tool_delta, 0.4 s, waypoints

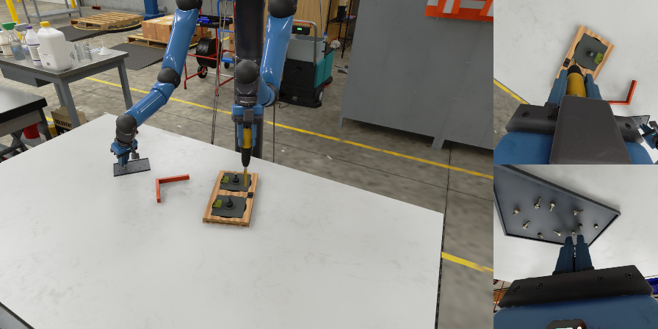R -524 764 1171, -33 91 24, -61 -1 -80, 7. L 3 538 944, 0 96 -27, -99 -4 -15, 31. Base. Camera 791, 0 55 83, 100 -1 0

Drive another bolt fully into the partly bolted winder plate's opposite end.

R503500506500500500501 L500500499500500500469 B500500500
